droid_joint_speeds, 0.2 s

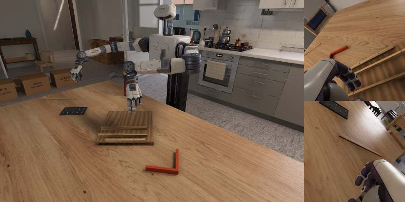R joints 59 76 -66 73 110 -52 -44, 559 -530 62, 0 0 -100, 87 50 0, 15, tips 17 26 107, 17 69 108, 6 44 74, -10 40 66, -21 39 59. L joints 90 39 -98 94 55 -98 113, 615 252 119, 1 2 -100, -53 -85 -2, 20, tips 15 -29 125, 24 -64 125, 6 -64 125, -10 -40 66, -21 -39 59. Torso joints 614. Base. Camera 1118 910 564, -64 -64 -43, -71 70 1

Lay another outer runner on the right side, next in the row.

[-0.03, -0.04, 0.01, -0.13, 0.09, -0.02, -0.13, 0.84, 0.000, 0.000, 0.000, 0.000, 0.000, 0.000, 0.000, 0.000, 0.000, 0.000, 0.000, 0.000, 0.000, 0.000, 0.000, 0.01, -0.07, 0.00, -0.03, 0.01, -0.05, 0.02, 0.79, 0.000, 0.000, 0.000, 0.000, 0.000, 0.000, 0.000, 0.000, 0.000, 0.000, 0.000, 0.000, 0.000, 0.000, 0.000, 0.000, -0.001, -0.037, 0.08]
